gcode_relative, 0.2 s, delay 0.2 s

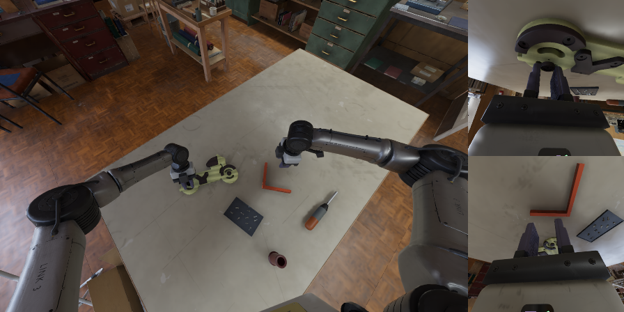R 441 -290 157, 0 1 -100, -97 25 0, 31. L 494 121 38, -44 1 -90, 2 -100 -2, 21. Base. Head -16 62. Camera 222 -18 734, 45 -13 -88, -27 -96 0

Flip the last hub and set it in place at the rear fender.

T2 G91 G1 X0.0 Y0.0 Z-1.0 A0.0 B0.0 C0.0 S9.5
